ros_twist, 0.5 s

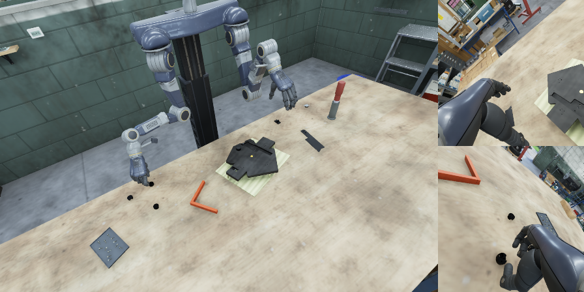R 290 -497 36, 0 0 -100, 95 -30 0, 20, tips 16 23 106, 17 72 107, 6 43 75, -9 40 66, -21 39 59. L 451 177 279, 0 0 -100, -100 0 0, 96, tips 15 12 123, 21 -106 124, 4 -106 125, -13 -107 122, -28 -104 102. Base. Camera 1070 -433 829, -67 30 -68, 50 86 -12

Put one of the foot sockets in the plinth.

right_twist: {linear: {x: -0.001, y: 0.002, z: -0.028}, angular: {x: 0.00, y: 0.00, z: 0.00}}
right_gripper: {position: 0.020}
right_thumb: {thumb_x: 0.000, thumb_y: 0.000, thumb_z: 0.000}
right_index: {index_x: 0.000, index_y: 0.000, index_z: 0.000}
right_middle: {middle_x: 0.000, middle_y: 0.000, middle_z: 0.000}
right_ring: {ring_x: 0.000, ring_y: 0.000, ring_z: 0.000}
right_little: {little_x: 0.000, little_y: 0.000, little_z: 0.000}
left_twist: {linear: {x: 0.000, y: 0.000, z: 0.000}, angular: {x: 0.00, y: 0.00, z: 0.00}}
left_gripper: {position: 0.096}
left_thumb: {thumb_x: 0.000, thumb_y: 0.000, thumb_z: 0.000}
left_index: {index_x: 0.000, index_y: 0.000, index_z: 0.000}
left_middle: {middle_x: 0.000, middle_y: 0.000, middle_z: 0.000}
left_ring: {ring_x: 0.000, ring_y: 0.000, ring_z: 0.000}
left_little: {little_x: 0.000, little_y: 0.000, little_z: 0.000}
cmd_vel: {linear: {x: 0.000, y: 0.000}, angular: {z: 0.000}}
